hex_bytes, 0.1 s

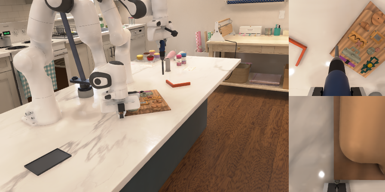R -152 553 1208, 0 100 0, 98 0 21, 2. L 87 247 1495, 2 100 -1, -67 0 -74, 34. Camera 567, -2 35 94, 100 6 0

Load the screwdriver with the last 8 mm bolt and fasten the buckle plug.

800800800800800800FCC800800800800800800B13
